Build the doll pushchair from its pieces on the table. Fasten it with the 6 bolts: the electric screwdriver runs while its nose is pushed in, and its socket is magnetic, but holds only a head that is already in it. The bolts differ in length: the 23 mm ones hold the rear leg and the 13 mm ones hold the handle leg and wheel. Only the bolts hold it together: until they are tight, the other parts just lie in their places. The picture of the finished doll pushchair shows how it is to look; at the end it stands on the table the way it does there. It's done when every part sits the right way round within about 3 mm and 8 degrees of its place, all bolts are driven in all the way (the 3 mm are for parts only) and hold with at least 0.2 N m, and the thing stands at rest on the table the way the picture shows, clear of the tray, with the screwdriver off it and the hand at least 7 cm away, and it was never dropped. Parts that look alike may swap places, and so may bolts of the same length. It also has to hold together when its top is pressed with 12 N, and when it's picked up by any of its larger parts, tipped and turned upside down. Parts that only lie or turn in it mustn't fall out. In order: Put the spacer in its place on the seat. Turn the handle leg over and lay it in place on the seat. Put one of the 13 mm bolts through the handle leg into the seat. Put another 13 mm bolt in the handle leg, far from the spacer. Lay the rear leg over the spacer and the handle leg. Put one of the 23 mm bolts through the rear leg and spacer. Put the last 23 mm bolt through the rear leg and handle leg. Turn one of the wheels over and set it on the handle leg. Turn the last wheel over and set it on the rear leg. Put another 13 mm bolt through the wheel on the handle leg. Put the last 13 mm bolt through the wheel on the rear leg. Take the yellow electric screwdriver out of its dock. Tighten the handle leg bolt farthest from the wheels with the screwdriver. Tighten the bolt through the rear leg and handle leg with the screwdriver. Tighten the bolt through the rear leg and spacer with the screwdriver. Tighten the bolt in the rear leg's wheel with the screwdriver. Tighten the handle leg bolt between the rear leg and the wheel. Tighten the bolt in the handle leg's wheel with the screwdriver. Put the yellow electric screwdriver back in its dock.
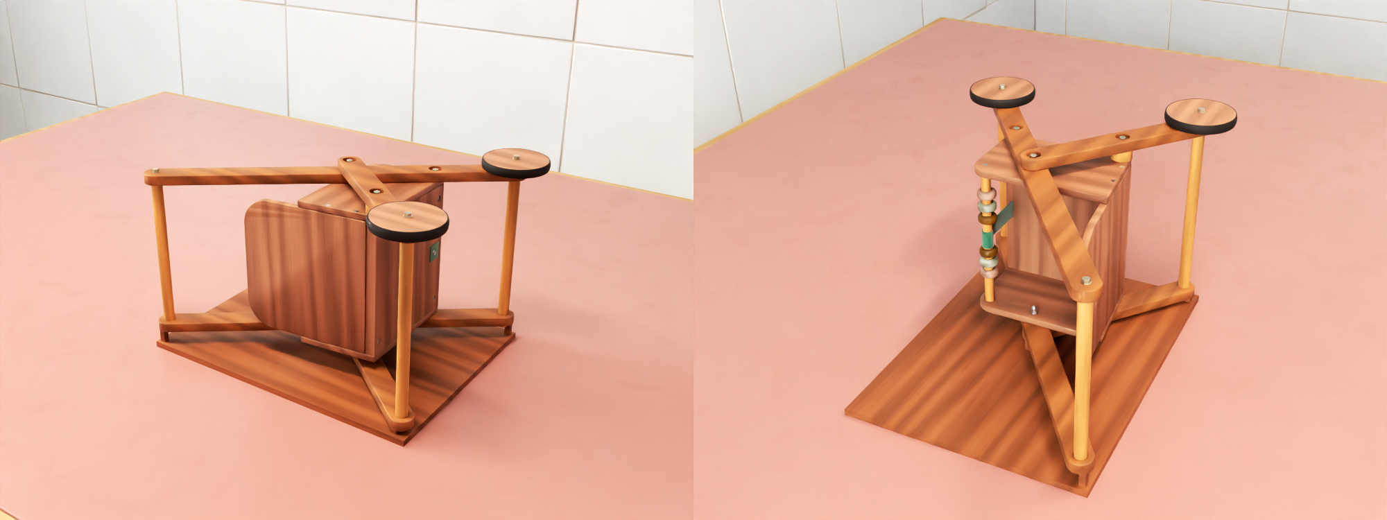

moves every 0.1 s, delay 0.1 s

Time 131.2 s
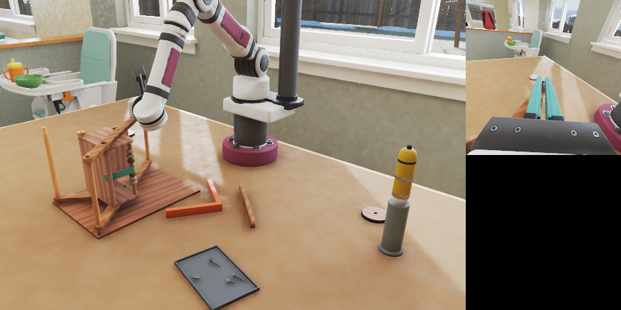C524 R436574508472515595596497528006

hold
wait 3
R499501501
R500500502
R500499502
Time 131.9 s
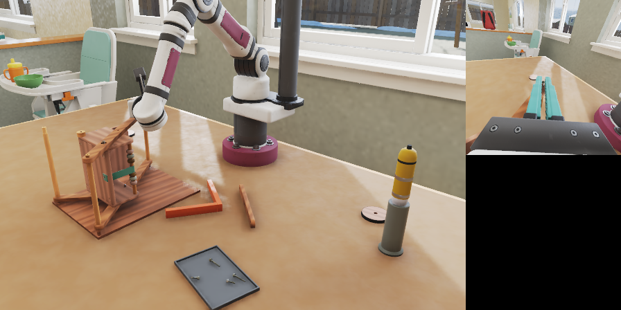C524 R436574508472516595596497529006

R500498500
R500498499
hold
R500499500
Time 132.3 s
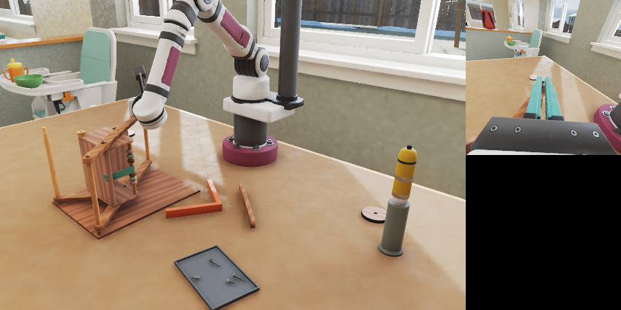C524 R436574508472516595596497528006

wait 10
R500500500500500499500
R499500500
hold
R500501501
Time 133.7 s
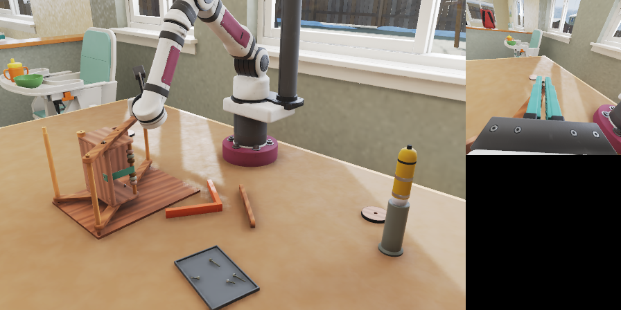C524 R435574508473516595596496528006

R501502501
R501502500
R501502499
R500502499
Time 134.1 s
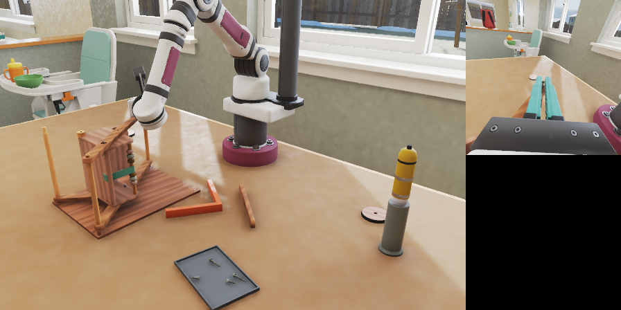C524 R436574508472516595596496528006

hold
R500502500
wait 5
R500501499
R501500499
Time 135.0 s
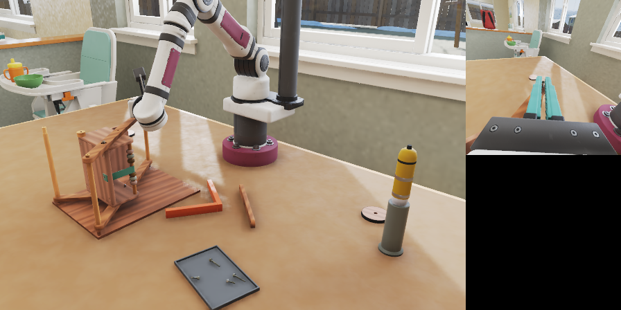C524 R436574508473515595596496528006

R500499500
R500498500
R500498500
R500498500
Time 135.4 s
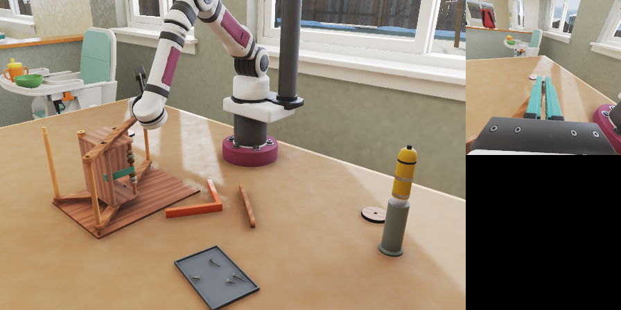C524 R436574508473516595596496528006

hold
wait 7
R499500500
hold
hold
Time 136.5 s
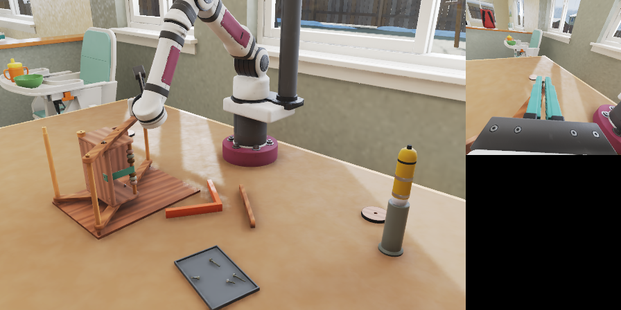C524 R435573508473516595596496528006

R500501500
R499502500
hold
R500501499
hold
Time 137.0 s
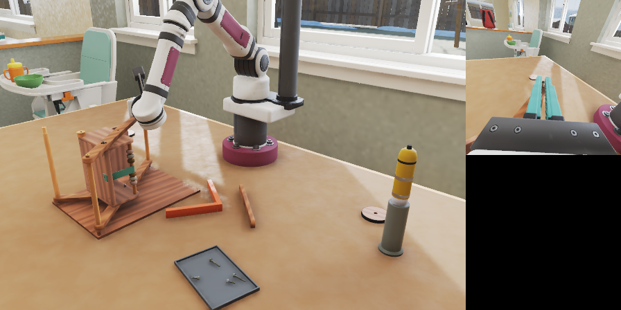C524 R435574508473516595596496528006

R501501500
R500501501
R500501501
R500501501
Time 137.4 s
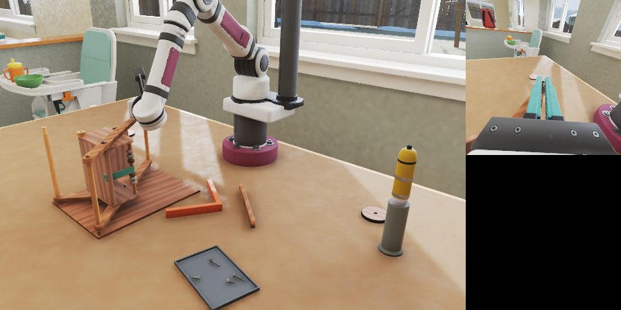C524 R435574508472516595596496528006

hold
hold
hold
hold
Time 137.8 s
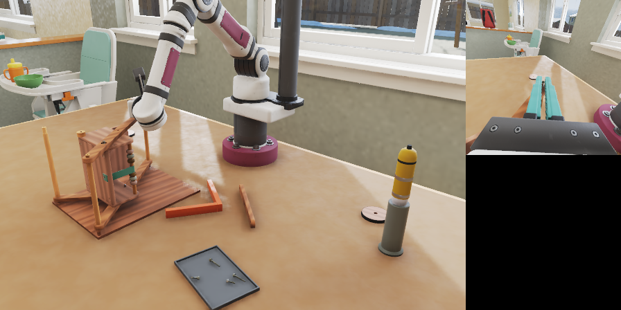C524 R435575508472516595596496528006

hold
R500501500
R500502500
R500502500
R500503500500500500514
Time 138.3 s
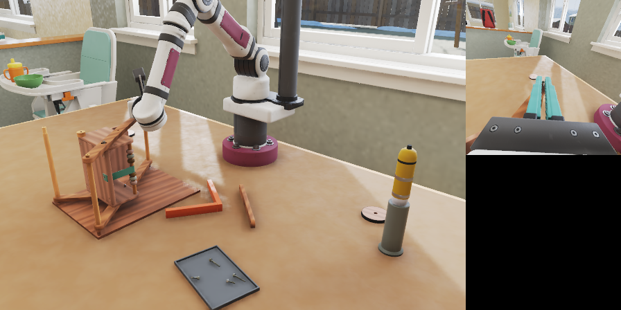C524 R435575508473516595596496528006

R500502500500500500508
R500501500500500500511
hold
hold
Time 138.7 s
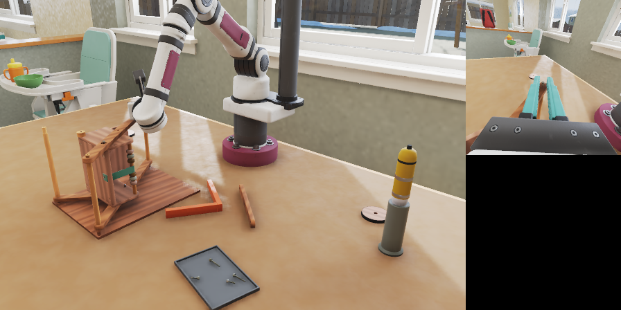C524 R435576508473516595596496528017

R500498500
R500495500
R500491498
R501488496
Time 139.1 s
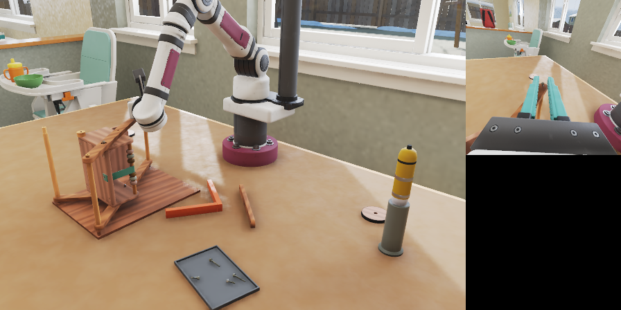C524 R435574508473516595596496528017

R501487495
R502488495
R502492496
R502495497
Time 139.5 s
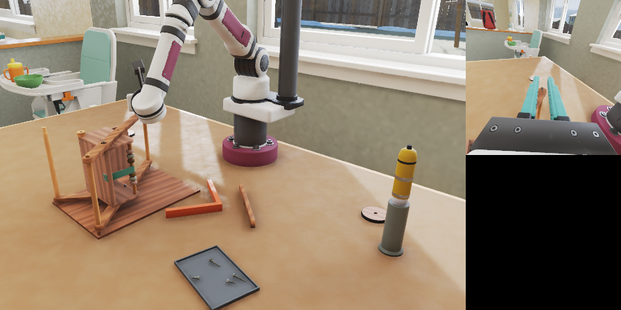C524 R436569506473516595596496528017

R500497498
R500499499
hold
hold
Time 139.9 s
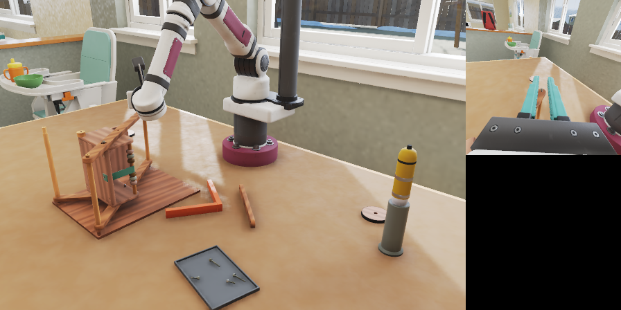C524 R436568505473516595596496528017

hold
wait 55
R501498498499499499500
R504495496496498498504
R509497492492497496500
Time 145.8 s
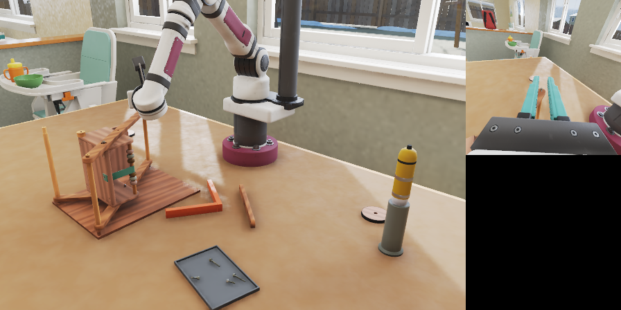C524 R437567504471518594595496530017

R514501487488495494503
R521509481484494492500
R527518477480494491500
R530526476478495491500
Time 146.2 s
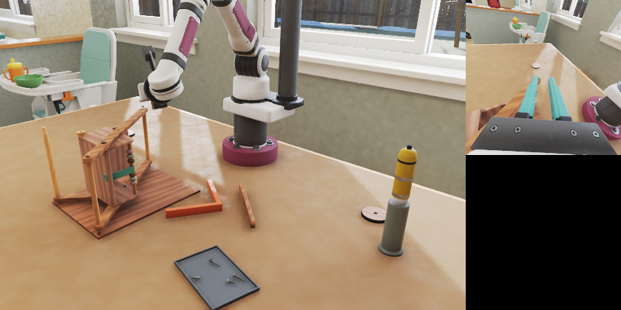C524 R445571497467541585592493539020

R532531476478497492500
R534533476479499492506
R536534476480501492504
R537532475480503493500
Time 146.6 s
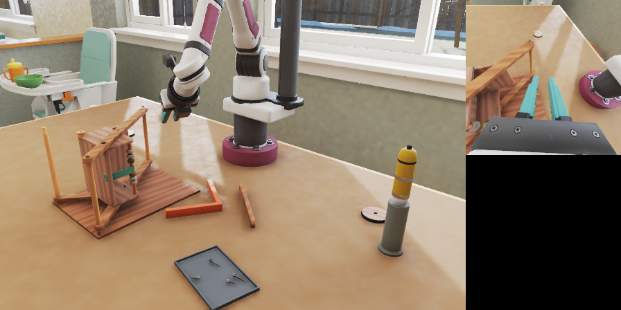C524 R460585487470567568590495544021

R538530474480504493505
R538527473479504493500
R538526473479505493503
R538525472480507493500
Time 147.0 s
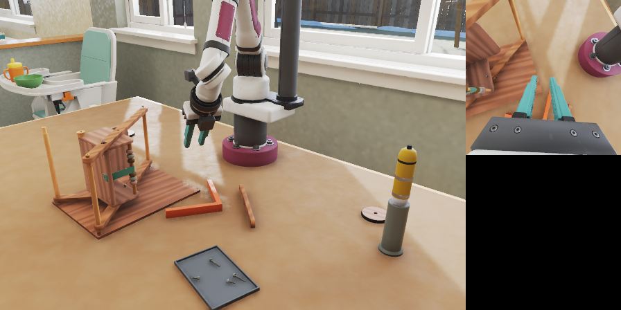C524 R476597476479586547591500540027

R538524470480508493500
R538523468479509493500
R539521468479510493503
R537517470480511494500
